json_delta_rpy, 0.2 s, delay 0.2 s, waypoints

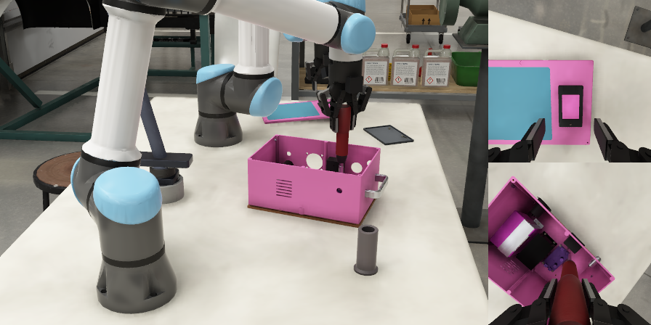R 436 33 201, 0 0 -100, 87 49 0, 37. L 378 719 95, 4 1 -100, 97 24 4, 66. Camera 427 -1422 690, -14 91 -38, 99 15 -2

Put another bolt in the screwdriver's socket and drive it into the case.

{"right": {"position": {"x": -1.9, "y": -0.3, "z": -5.9}, "rotation": {"roll": 0.1, "pitch": 0.0, "yaw": -0.4}, "grip": 0.32}, "left": {"position": {"x": 0.7, "y": -0.6, "z": 1.0}, "rotation": {"roll": -0.1, "pitch": -0.3, "yaw": 0.0}}}
